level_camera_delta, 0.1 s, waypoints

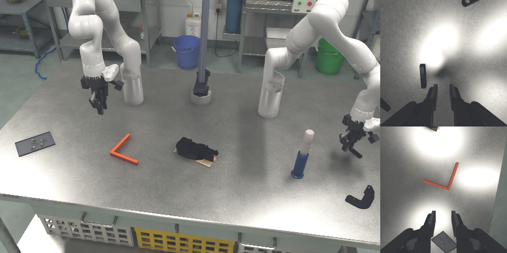R -329 747 1021, 0 100 -1, -15 -1 -99, 30. L 636 916 991, 0 100 0, -90 0 -44, 23. Camera 978, 0 64 77, 100 0 0

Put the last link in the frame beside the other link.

R500499500500500498500 L522505501500501500500
